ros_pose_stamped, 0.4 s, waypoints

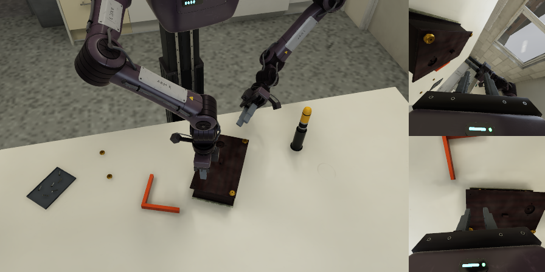R 429 -123 144, 1 0 -100, -86 51 -1, 29. L 328 64 201, 61 -77 -16, 51 23 83, 32. Base. Camera 1029 -370 1100, -59 24 -77, 39 92 -1
right_pose: {position: {x: 0.4288, y: -0.1233, z: 0.1442}, orientation: {x: -0.495, y: 0.869, z: -0.003, w: 0.003}}
right_gripper: {position: 0.0289}
left_pose: {position: {x: 0.3280, y: 0.0637, z: 0.2013}, orientation: {x: 0.620, y: 0.442, z: 0.034, w: 0.647}}
left_gripper: {position: 0.0322}
base: {forward: 0.0000, left: 0.0000, turn_left: 0.000}

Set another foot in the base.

right_pose: {position: {x: 0.4208, y: -0.1289, z: 0.1426}, orientation: {x: -0.496, y: 0.869, z: -0.003, w: 0.000}}
left_pose: {position: {x: 0.3285, y: 0.0645, z: 0.2005}, orientation: {x: 0.620, y: 0.443, z: 0.034, w: 0.647}}
base: {forward: -0.0001, left: -0.0001, turn_left: 0.000}
